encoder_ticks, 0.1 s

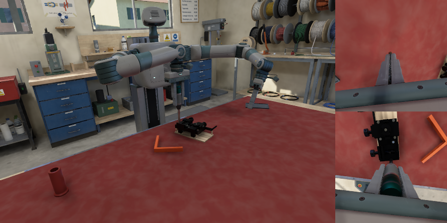R joints 89 35 -80 127 -85 98 -88, 461 -123 167, -1 0 -100, 0 -100 0, 34. L joints 90 60 -102 96 -69 66 52, 595 322 62, -2 -41 -91, 39 -84 37, 3. Torso joints 623. Base. Camera 1245 -705 481, -79 51 -35, 57 82 -7
3063,2444,1132,3491,1084,3161,1052,34,3071,2730,887,3138,1261,2794,2638,3,623,0,0,2048

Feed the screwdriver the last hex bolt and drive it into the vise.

3060,2444,1130,3492,1079,3158,1052,0,3026,2705,943,3134,1304,2773,2375,0,623,0,0,2048
